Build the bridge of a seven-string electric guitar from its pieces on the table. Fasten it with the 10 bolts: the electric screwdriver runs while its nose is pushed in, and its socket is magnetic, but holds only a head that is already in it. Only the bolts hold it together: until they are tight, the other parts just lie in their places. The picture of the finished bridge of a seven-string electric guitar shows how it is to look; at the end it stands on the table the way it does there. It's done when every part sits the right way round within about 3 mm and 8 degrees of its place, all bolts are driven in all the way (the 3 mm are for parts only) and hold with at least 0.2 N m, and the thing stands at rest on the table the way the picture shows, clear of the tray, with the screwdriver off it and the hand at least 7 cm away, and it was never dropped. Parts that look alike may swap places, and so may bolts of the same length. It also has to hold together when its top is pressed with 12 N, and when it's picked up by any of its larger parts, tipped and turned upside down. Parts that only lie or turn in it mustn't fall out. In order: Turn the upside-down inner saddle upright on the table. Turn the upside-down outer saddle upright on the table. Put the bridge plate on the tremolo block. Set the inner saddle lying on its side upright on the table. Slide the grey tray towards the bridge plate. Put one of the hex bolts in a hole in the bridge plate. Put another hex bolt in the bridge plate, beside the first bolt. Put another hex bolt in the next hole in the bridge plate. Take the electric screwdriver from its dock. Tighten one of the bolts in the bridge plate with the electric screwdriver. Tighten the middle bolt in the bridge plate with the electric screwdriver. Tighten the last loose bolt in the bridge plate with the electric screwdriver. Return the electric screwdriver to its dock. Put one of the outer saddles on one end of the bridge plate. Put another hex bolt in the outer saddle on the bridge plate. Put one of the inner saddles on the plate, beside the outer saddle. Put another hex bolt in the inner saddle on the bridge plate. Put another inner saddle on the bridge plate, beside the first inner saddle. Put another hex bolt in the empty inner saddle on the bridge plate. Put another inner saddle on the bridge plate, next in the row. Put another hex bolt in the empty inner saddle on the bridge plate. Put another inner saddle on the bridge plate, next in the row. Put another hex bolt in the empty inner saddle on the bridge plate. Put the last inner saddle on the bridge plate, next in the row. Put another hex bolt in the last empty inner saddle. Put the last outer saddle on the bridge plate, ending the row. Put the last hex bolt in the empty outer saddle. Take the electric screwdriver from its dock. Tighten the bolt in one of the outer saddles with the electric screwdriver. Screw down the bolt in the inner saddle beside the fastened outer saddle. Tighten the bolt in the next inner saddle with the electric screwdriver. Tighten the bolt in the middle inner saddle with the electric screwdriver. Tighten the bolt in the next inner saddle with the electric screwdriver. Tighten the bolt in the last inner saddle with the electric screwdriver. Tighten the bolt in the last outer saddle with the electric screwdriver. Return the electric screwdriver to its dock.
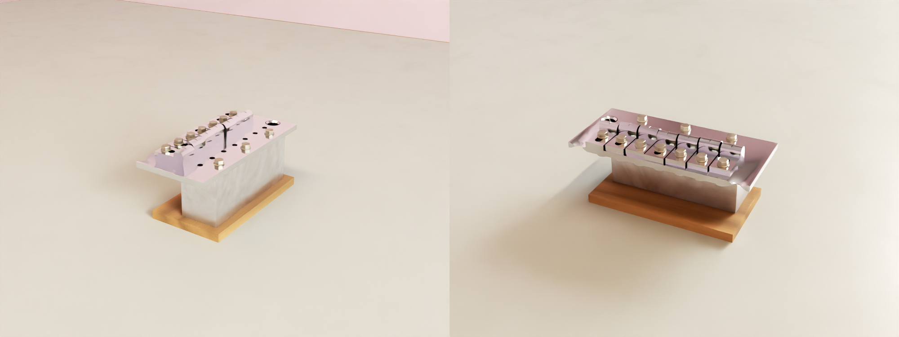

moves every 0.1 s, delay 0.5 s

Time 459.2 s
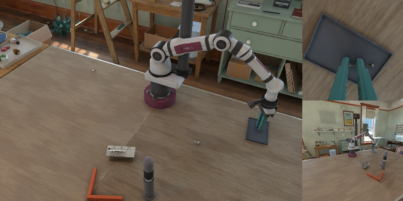C542 R623739463500600498493502600014

hold
R500500500500500500505
hold
hold
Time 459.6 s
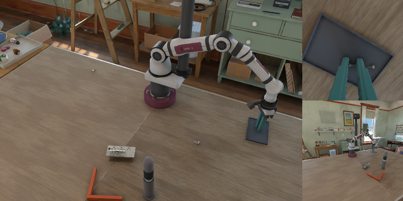C542 R623741463500600498493502600014

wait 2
R500497500
R500491500
R500486500500496499500
R500484499500490499500
R500487498500481500500
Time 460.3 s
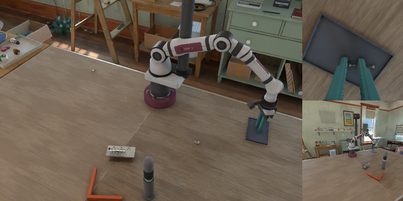C542 R623741463500600498493502600019

R501492498500472500503
R502496498500468500500
R501497498500467500500
R501498498499466500500
